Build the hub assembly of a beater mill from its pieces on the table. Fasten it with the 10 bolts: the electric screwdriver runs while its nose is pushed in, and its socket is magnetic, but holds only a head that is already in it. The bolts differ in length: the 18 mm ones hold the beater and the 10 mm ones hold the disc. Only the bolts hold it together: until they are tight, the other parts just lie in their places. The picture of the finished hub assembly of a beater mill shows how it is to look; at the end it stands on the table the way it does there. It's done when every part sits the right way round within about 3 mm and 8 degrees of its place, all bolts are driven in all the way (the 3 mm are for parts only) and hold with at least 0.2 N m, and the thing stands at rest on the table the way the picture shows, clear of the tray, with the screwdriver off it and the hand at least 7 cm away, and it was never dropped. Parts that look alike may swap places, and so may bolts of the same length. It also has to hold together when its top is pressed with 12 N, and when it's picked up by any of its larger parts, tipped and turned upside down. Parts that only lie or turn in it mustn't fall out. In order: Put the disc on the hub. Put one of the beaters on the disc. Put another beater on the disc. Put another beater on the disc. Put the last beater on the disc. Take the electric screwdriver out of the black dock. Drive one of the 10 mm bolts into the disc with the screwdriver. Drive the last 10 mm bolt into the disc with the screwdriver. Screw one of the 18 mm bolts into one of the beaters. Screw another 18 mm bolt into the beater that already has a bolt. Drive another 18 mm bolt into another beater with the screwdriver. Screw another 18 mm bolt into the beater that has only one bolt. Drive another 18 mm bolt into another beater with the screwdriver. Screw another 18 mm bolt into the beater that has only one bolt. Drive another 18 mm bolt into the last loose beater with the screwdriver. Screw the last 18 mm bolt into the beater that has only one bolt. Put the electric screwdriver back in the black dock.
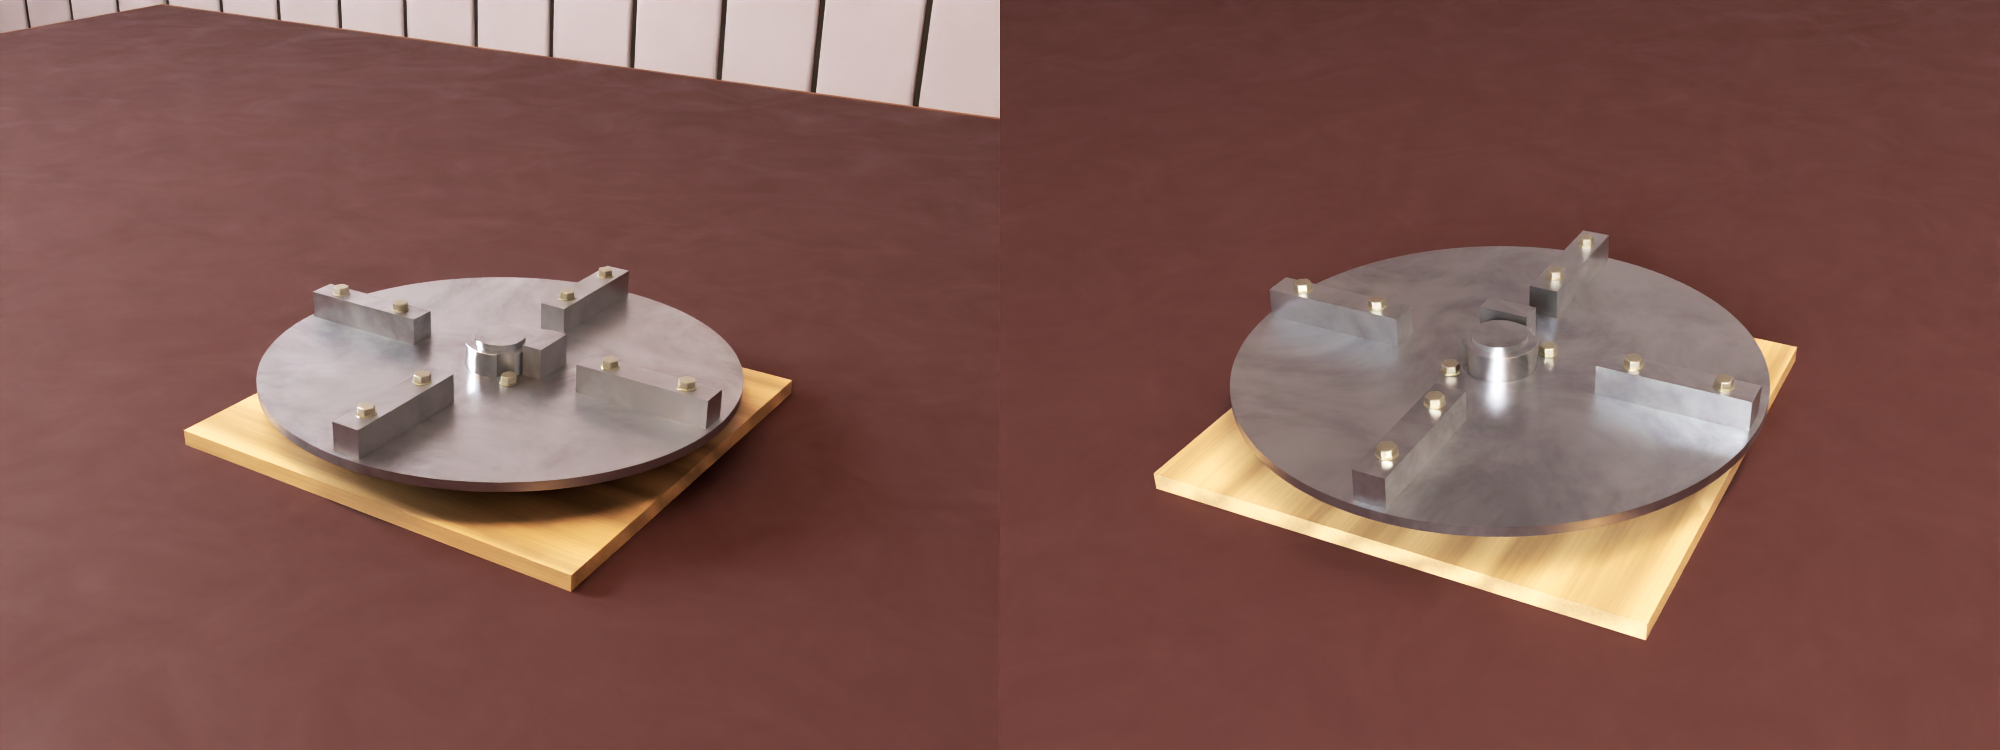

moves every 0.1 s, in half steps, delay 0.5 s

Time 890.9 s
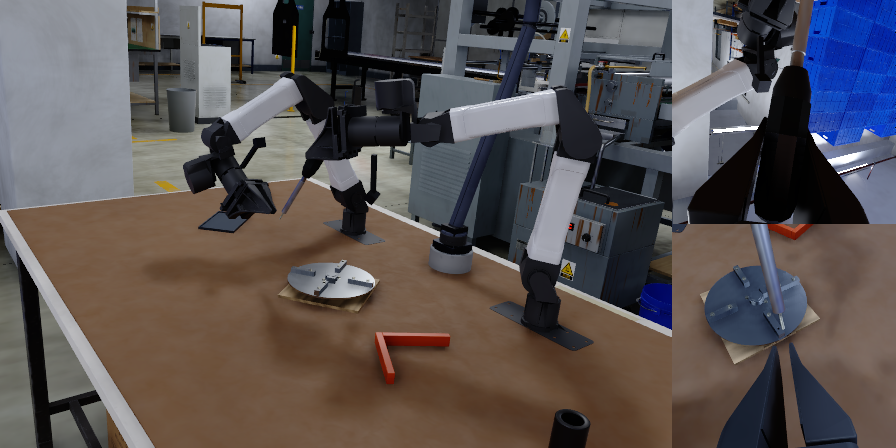C519 R472601565555551433432481430011 L493561557412507547452495412028

hold
hold
hold
hold
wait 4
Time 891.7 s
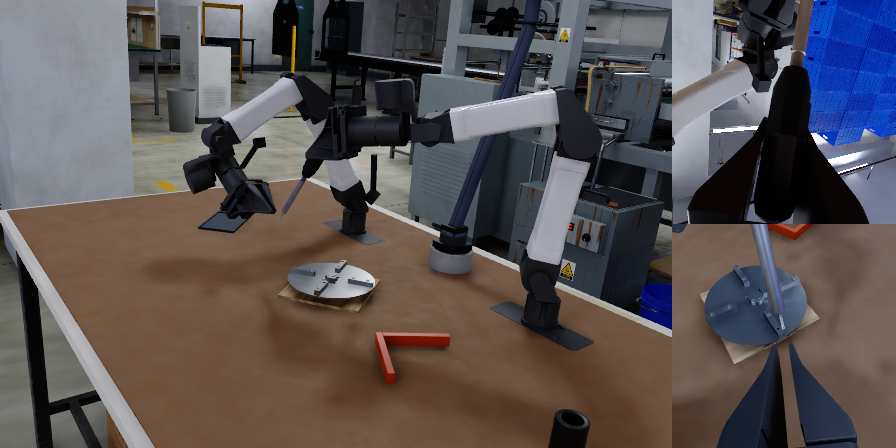C519 R472601565555551433432481430011 L493561557412507547452495412028

hold
hold
hold
hold
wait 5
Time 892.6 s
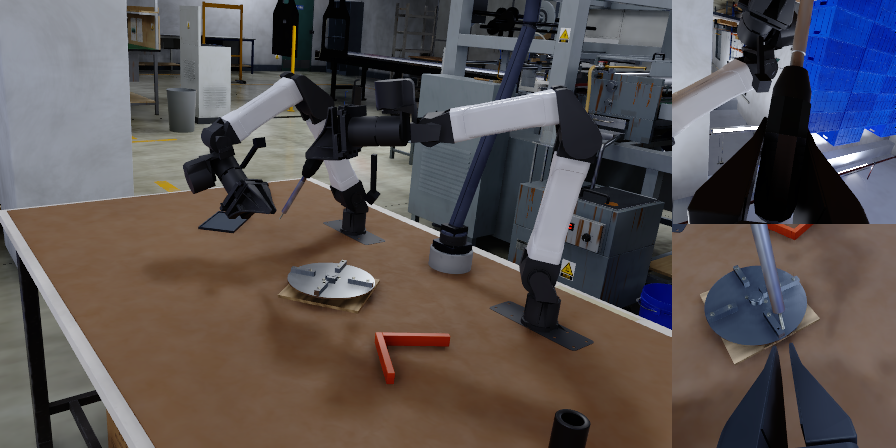C519 R472601565555551433432481430011 L493561557412507547452495412028

hold
hold
hold
hold
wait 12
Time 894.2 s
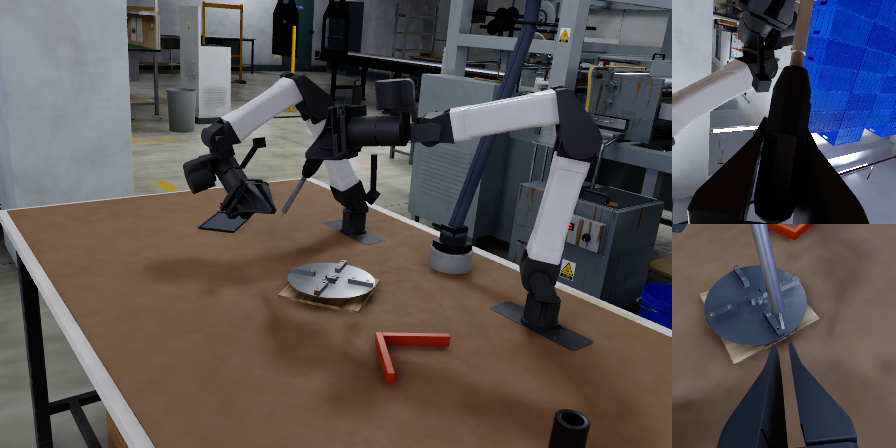C519 R472601565555551433432481430011 L493561557412507547452495412028

hold
hold
hold
hold
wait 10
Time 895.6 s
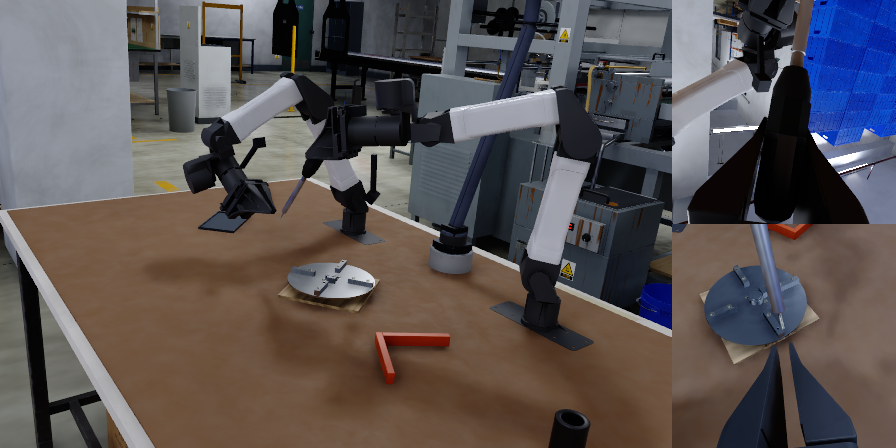C519 R472601565555551433432481430011 L493561557412507547452495412028

hold
hold
hold
hold
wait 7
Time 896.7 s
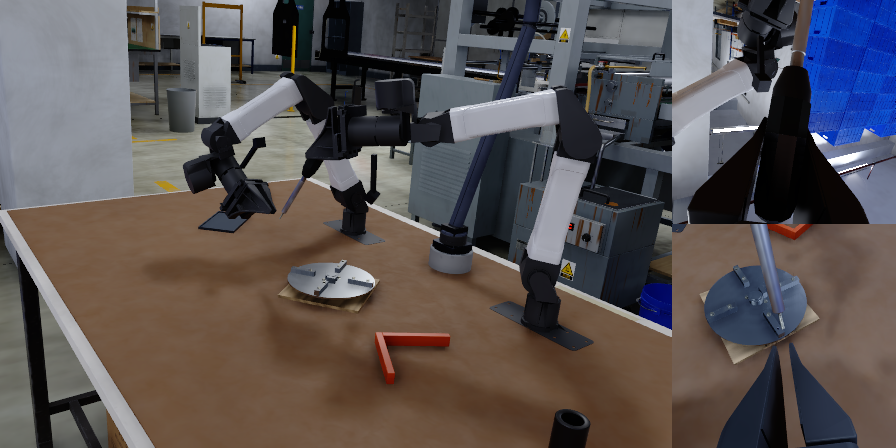C519 R472601565555551433432481430011 L493561557412507547452495412028

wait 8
R491508513503498504500 L489430508506500514500
R485514528503494511500 L476424512504496505500
R487520550505486530500 L445432518501490485500
R495524570507476551500 L416450526497486467500
R499528583510468566500 L412482528491482452500
R497528591512464572500 L426514524484478444500
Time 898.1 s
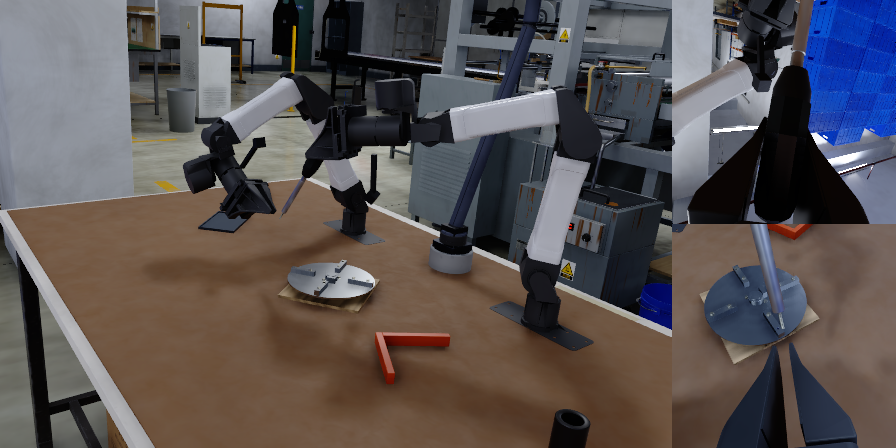C519 R472601566554551433432480429011 L492561557412508547452495412028

R490530599515462569500 L458544511479478446500
R483532604521460568500 L482562500478480452500
R477532610526460566500 L494554486485486469500
R475528614529460565500 L495528479493494492500
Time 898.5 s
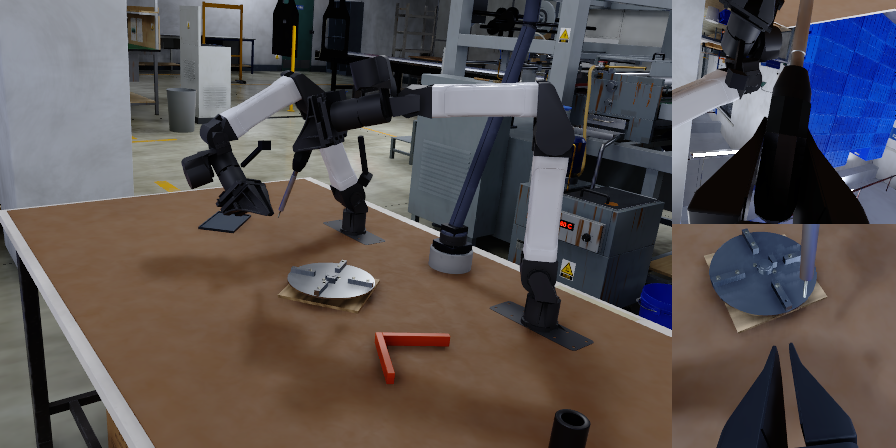C519 R471606576548566442447469421011 L481560560413530540459502409028

R471520618532460560500 L491502486
R467514621535460557500 L488492489
R466504618538462552500 L488486489
R468496610539466546500 L490472490
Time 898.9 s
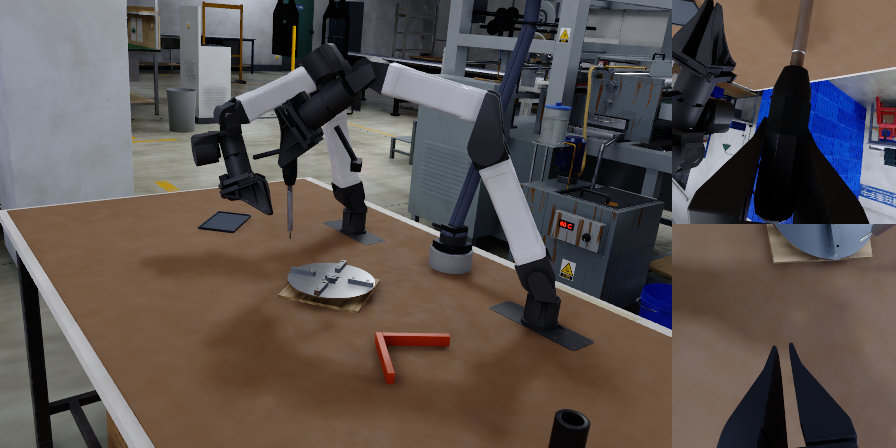C519 R469611592529587460481464409011 L477573559426563523470501404028

R475492589533474536500 L489458494
R483492566525482525500 L490450497504500518500
R490494540515490515500
hold
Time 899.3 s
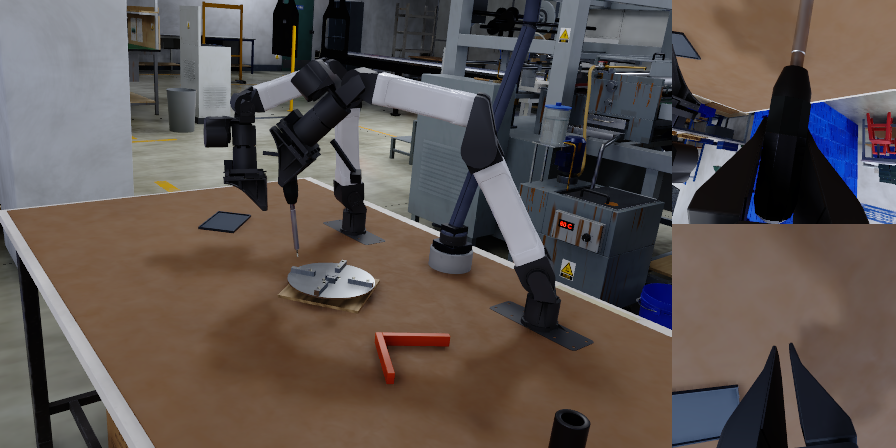C519 R463615612504598483514482403011 L477581558429567522471500404028

hold
hold
R501498507
hold
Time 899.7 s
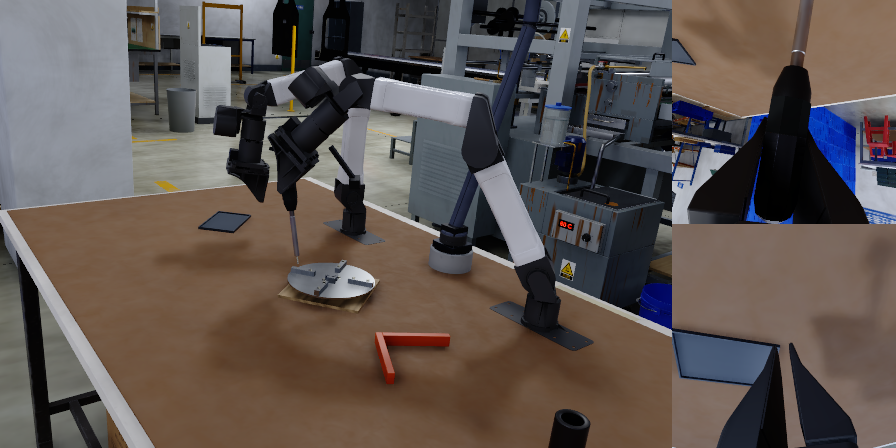C519 R460613624489599499528502404011 L477582557429567521471500404028

hold
hold
hold
hold
hold
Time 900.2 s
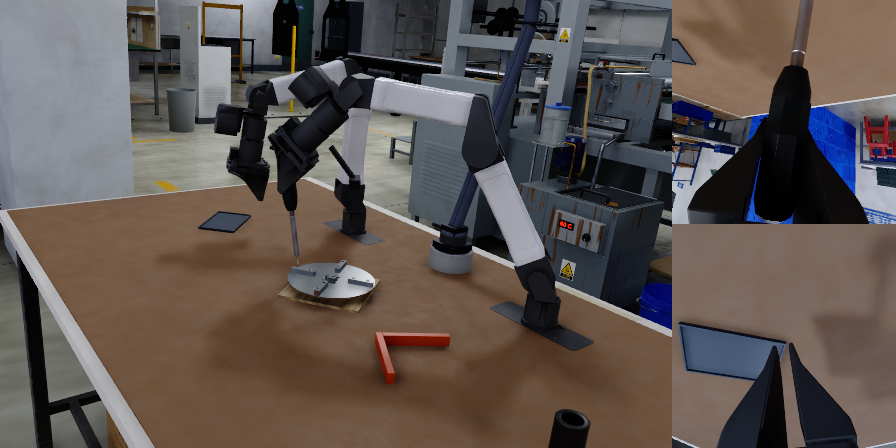C519 R460613625488599499528502404011 L477582557429567521471500404028

hold
hold
hold
hold
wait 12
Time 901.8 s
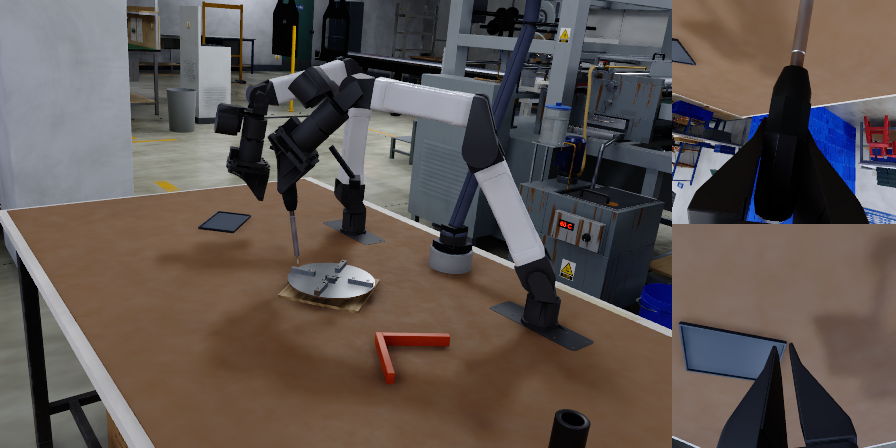C519 R460613625488599499528502404011 L477582557429567521471500404028

hold
hold
hold
hold
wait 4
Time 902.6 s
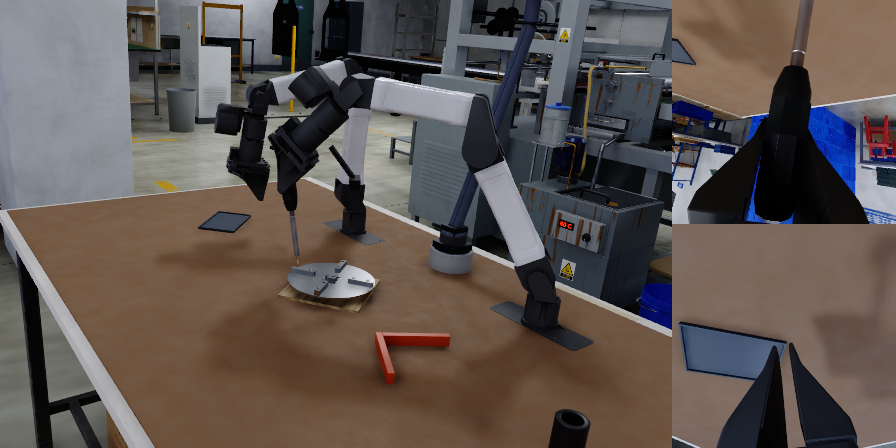C519 R460613625488599499528502404011 L477582557429567521471500404028

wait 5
L491448500503502520500
L491452500
L490456497
L490458497502502517500
L489460499
L488460501
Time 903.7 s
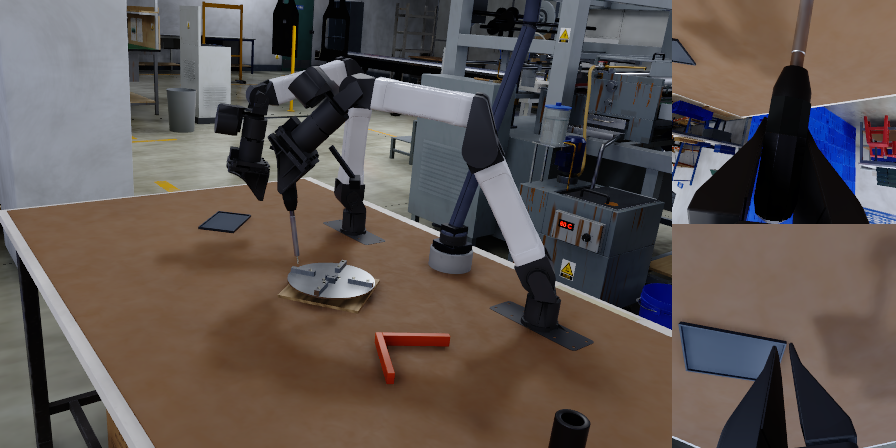C519 R460613625488599499528502404011 L477582557429567522471500404028

hold
L489456499
hold
L489458499
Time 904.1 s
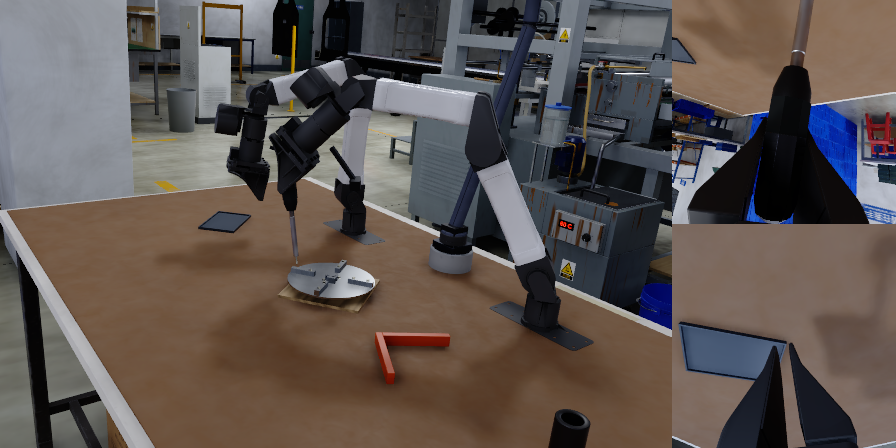C519 R460613625488599499528502404011 L477583557428566522470499405028

L489458499
L489458499
hold
hold
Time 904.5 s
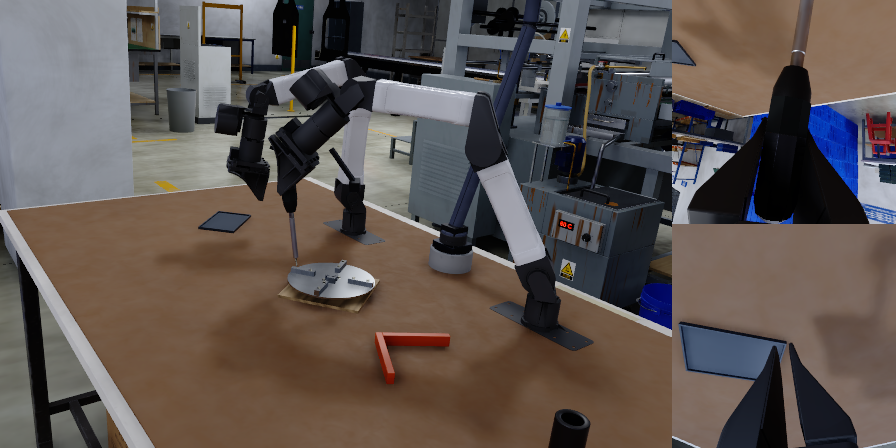C519 R460613625488599499528502404011 L477583557428566522470499405028

hold
hold
hold
hold
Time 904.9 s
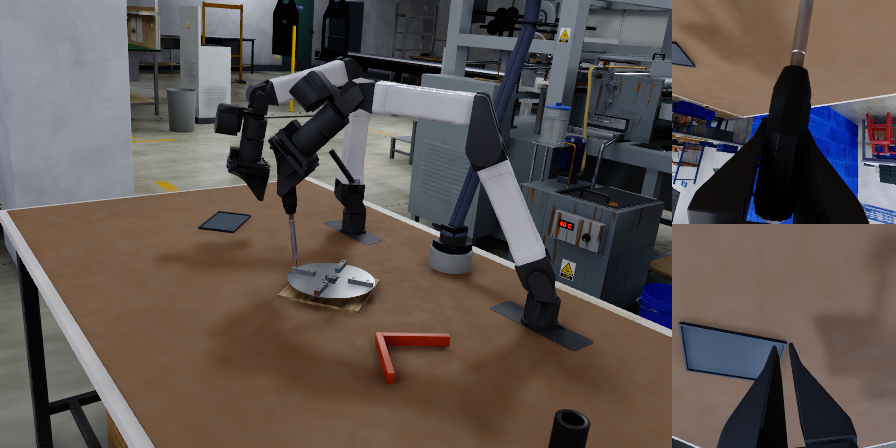C519 R460613625488599499528502404011 L477584557428566522470499405028

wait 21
L485448499506500514500
L483444498507498513500
L482442495508498511500
L483446498
L488460498507498513500
L491470500508498511500
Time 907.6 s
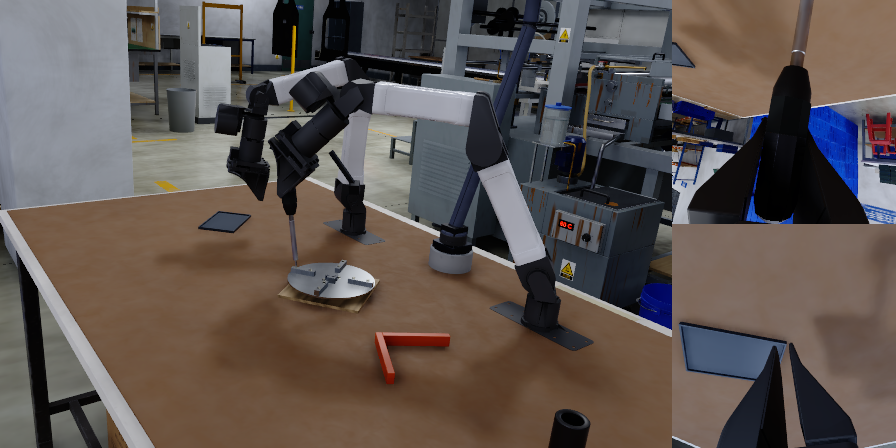C519 R460613625488599499528502404011 L477584557428566522470499405028

hold
L494468499505498512500
hold
hold
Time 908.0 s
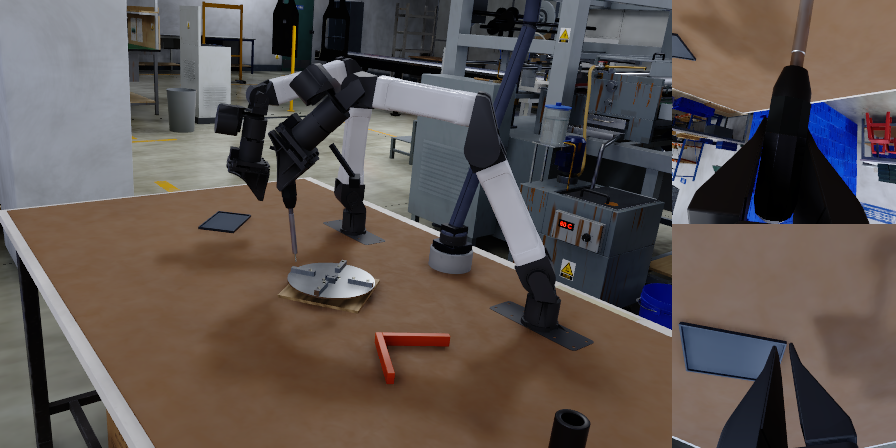C519 R460613625488599499528502404011 L476580556428565522471500404028

hold
hold
hold
hold
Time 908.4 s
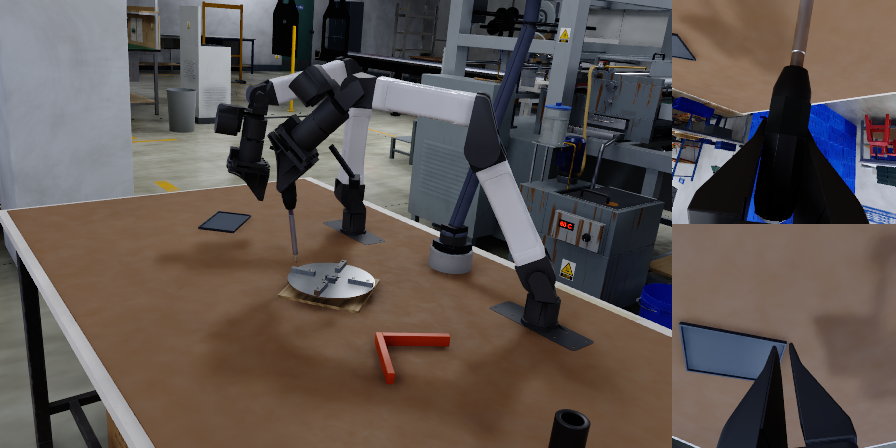C519 R460613625488599499528502404011 L477582556428566522471501404028

hold
hold
hold
hold
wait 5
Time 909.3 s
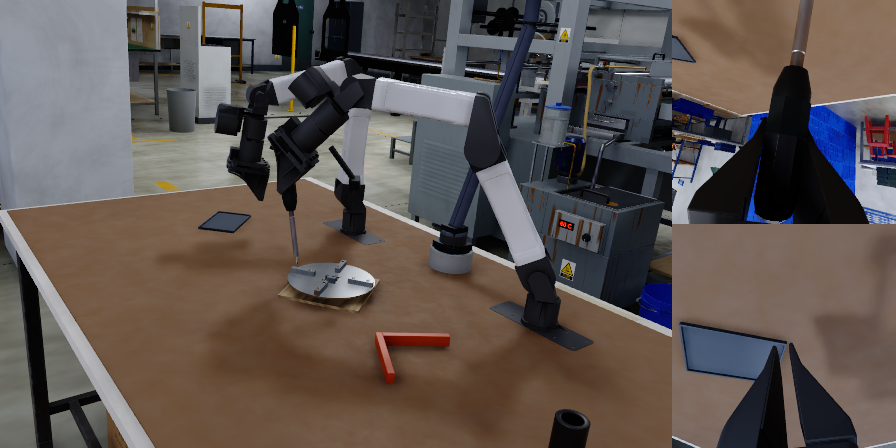C519 R460613625488599499528502404011 L477582556429566522471501404028

hold
hold
hold
hold
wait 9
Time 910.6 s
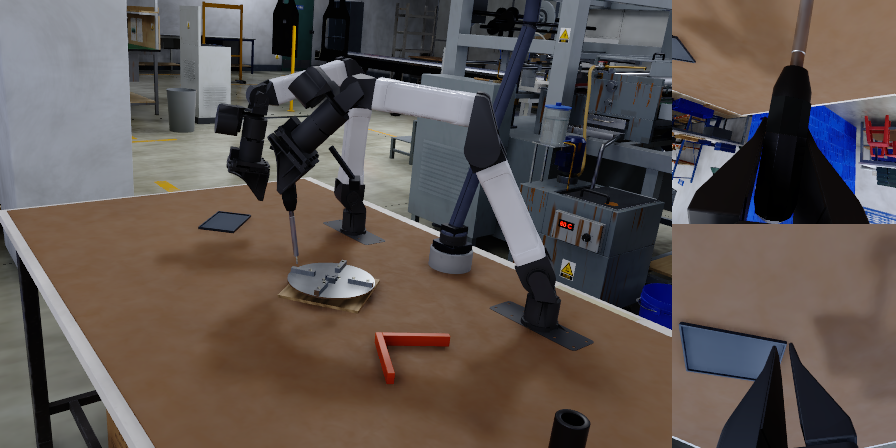C519 R460613625488599499528502404011 L477582556429566522471501404028

hold
hold
hold
hold
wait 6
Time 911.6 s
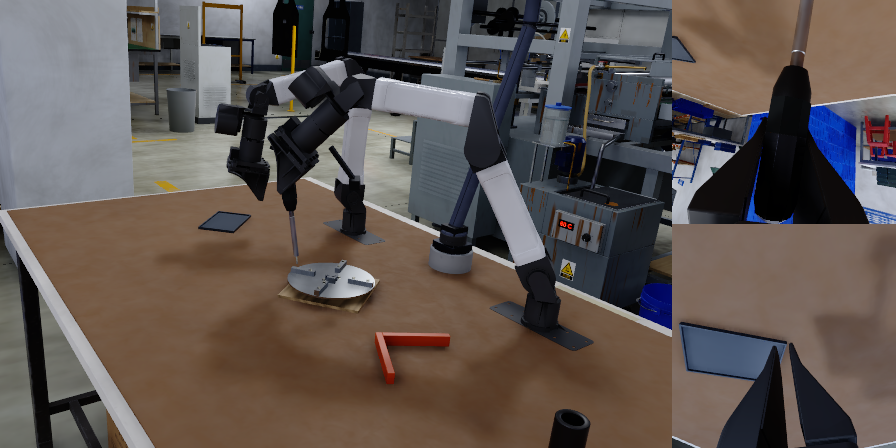C519 R460613625488599499528502404011 L477582556429566522471501404028

hold
hold
L490458502
L489464503506498514500
L488470501
L488466501
L487464502506498514500
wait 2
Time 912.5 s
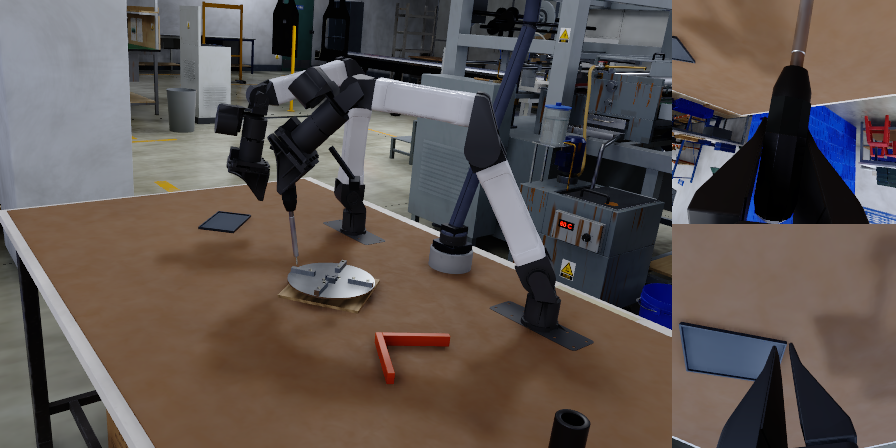C519 R460613625488599499528502404011 L477583556429566522471501404028

L488458501
L488460501
L490462502
hold
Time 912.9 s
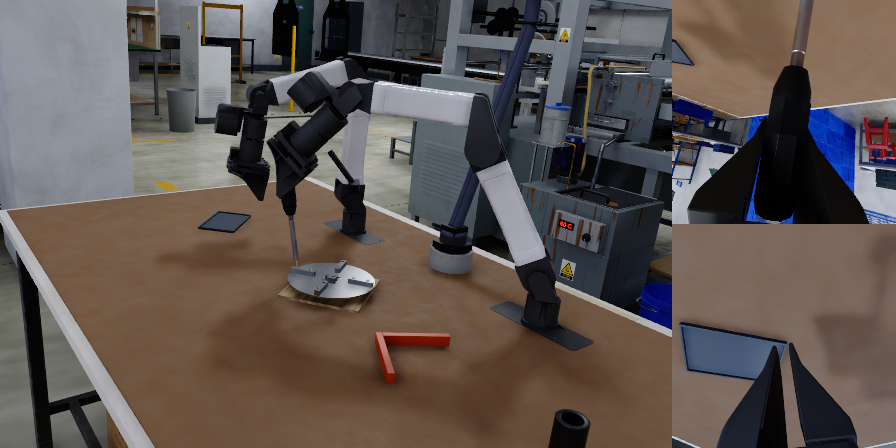C519 R460613625488599499528502404011 L476584556429567522472502404028

L491458500
L491456500
L491456500
L490456502
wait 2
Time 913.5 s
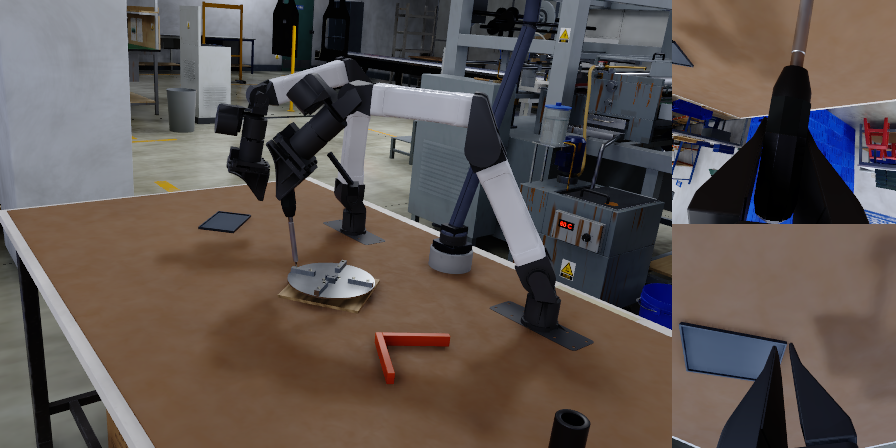C519 R460613625488599499528502404011 L476586556429567522472502404028

hold
hold
hold
hold
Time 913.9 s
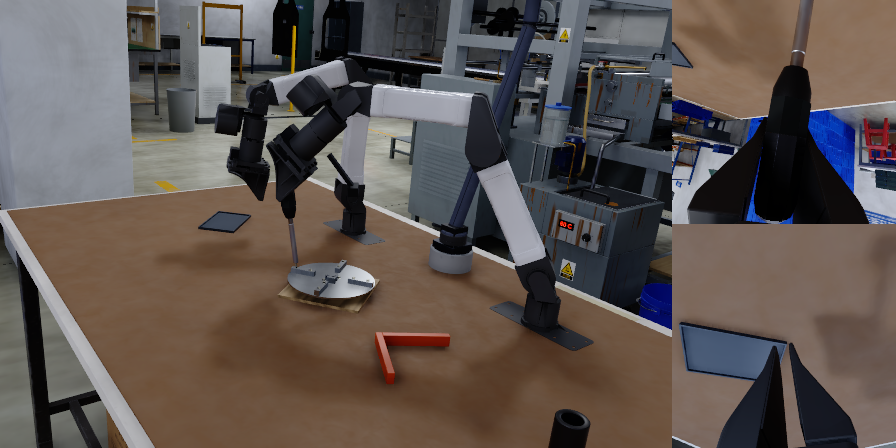C519 R460613625488599499528502404011 L476586556429567522472502404028

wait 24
L492454502
L500458504503500520500
L509462505501502523500
L517460502503502529500
L522456501505502532500
L522460496506500531500
L519464494506500528500
L513466498
L510470498502500517500
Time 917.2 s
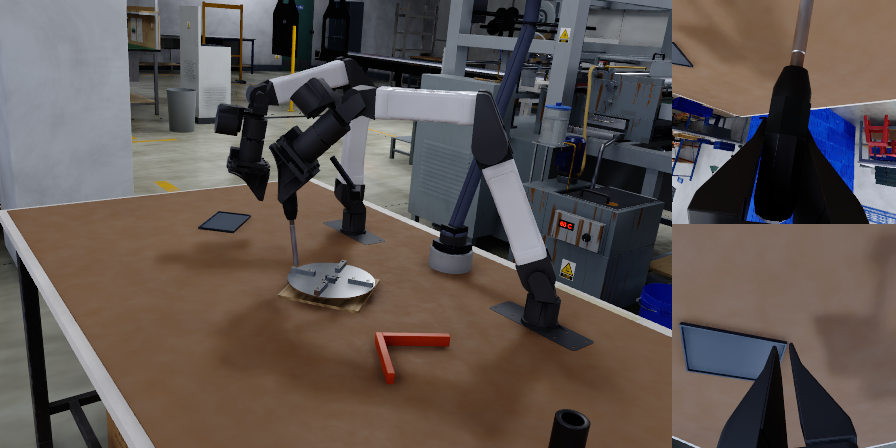C519 R460613625488599499528502404011 L478587556426564523471500404028

L505476498
L505488498501500507500
L510514498497500496500
L518540496493502487500
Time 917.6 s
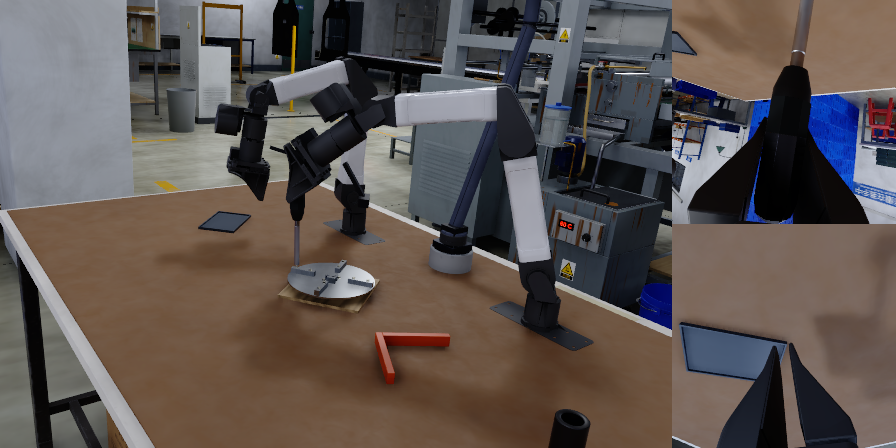C519 R460613625488599499528502404011 L482586555420556524471500404028

L529570493490502476500
L541594488487500466500
L549610485485500460500
L552620483484500458500
L556624480483500455500
L558624481
L560624482
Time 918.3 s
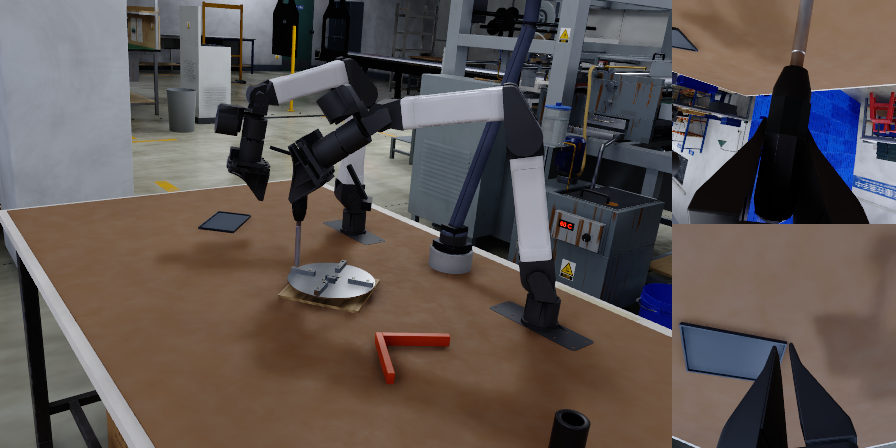C519 R460613625488599499528502404011 L483586555420555525471500404028

L560622480
hold
hold
hold
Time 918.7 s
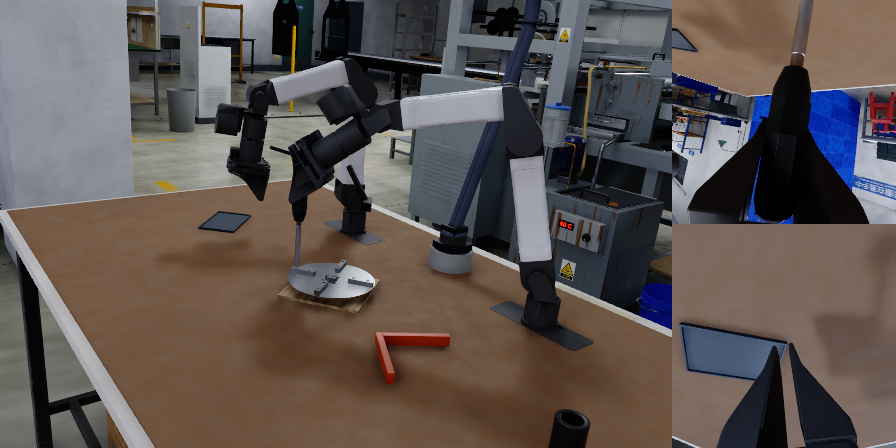C519 R460613625488599499528502404011 L483587555420555525471500404028

L553606481485500460500
L529544488492500480500
L506490497498500499500
L501486498499500502500
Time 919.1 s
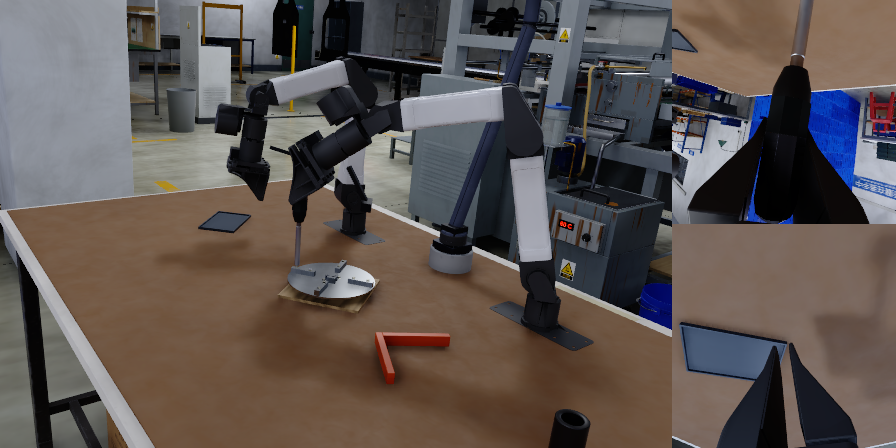C519 R460613625488599499528502404011 L484588556420555525471500404028

L500486500
hold
hold
L501486498499500502500
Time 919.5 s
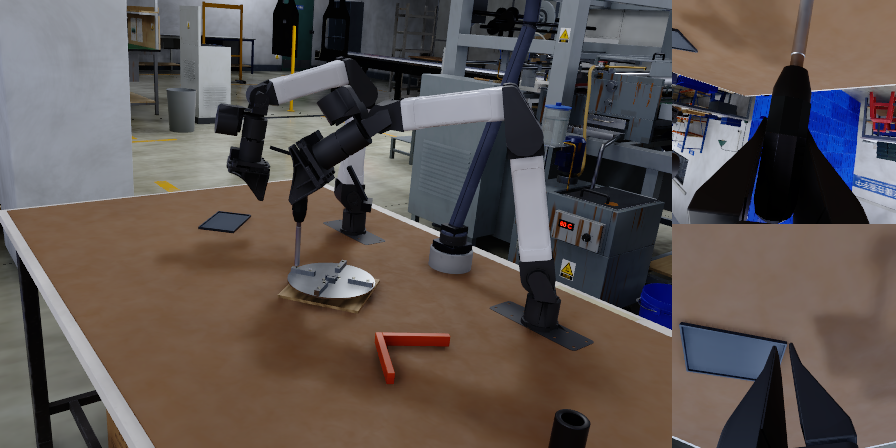C519 R460613625488599499528502404011 L484586555419554524471500404028

hold
hold
hold
hold
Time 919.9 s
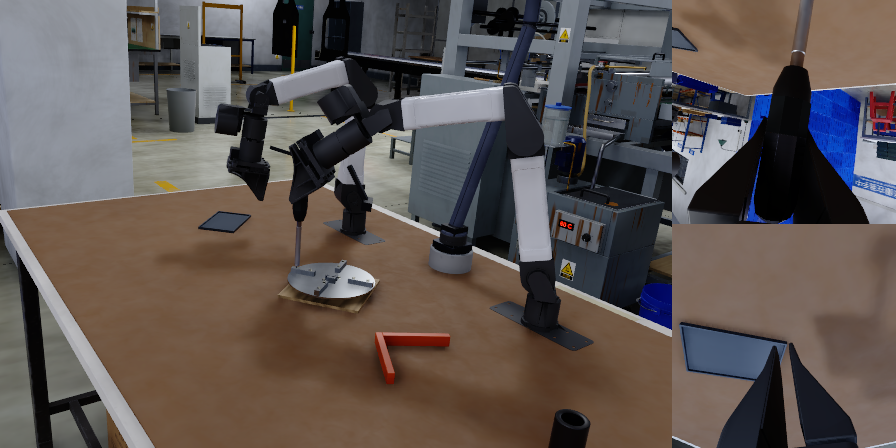C519 R460613625488599499528502404011 L483586555419554524471500404028

hold
hold
hold
hold
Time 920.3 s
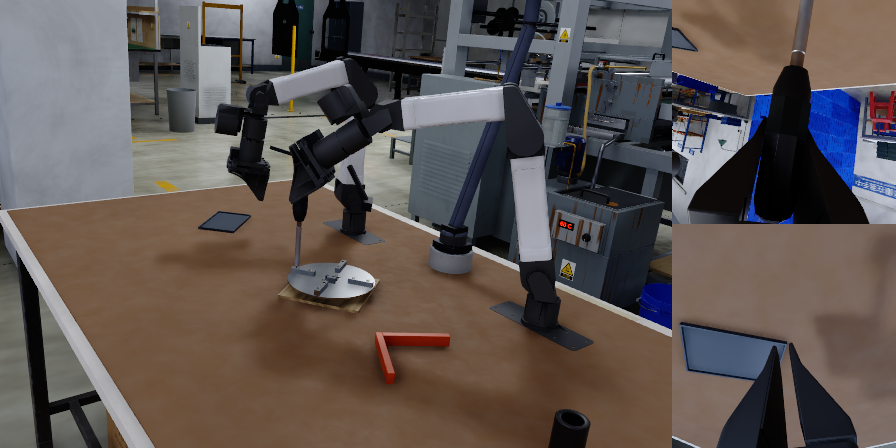C519 R460613625488599499528502404011 L483586555419554524471500404028

hold
hold
hold
hold
